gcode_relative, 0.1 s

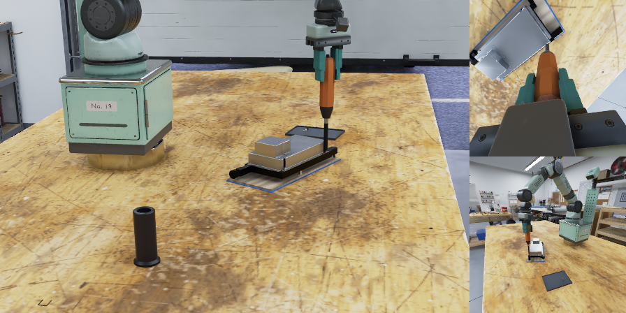R 515 15 227, -1 1 -100, 82 58 0, 32. Camera 637 -1728 570, -19 94 -30, 98 19 -2

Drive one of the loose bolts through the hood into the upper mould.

G91 G1 X0.0 Y0.0 Z0.0 A0.0 B0.0 C0.0 S0.4
